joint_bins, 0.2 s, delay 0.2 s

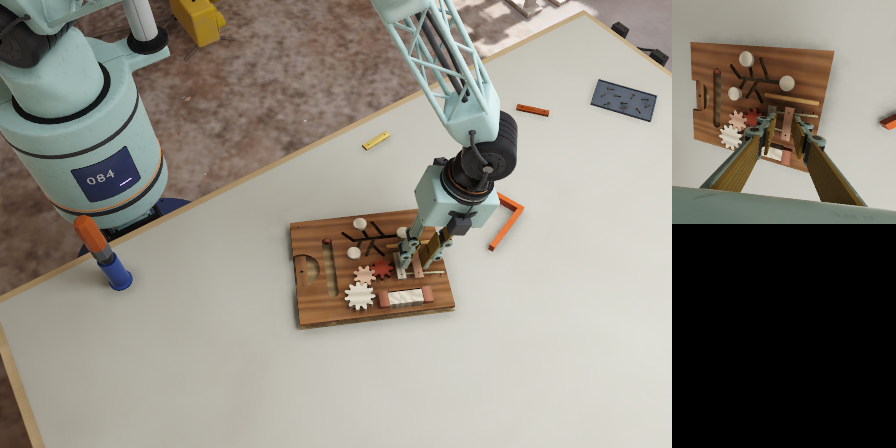R joints -38 55 92 -9 47 -110, 664 450 56, -11 -22 -97, 42 87 -25, 32. Torso joints 155. Base. Camera 1094 -7 1103, -47 29 -83, 54 84 -1

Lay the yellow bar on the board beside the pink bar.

129 127 130 128 127 128 46 128 128 128 128
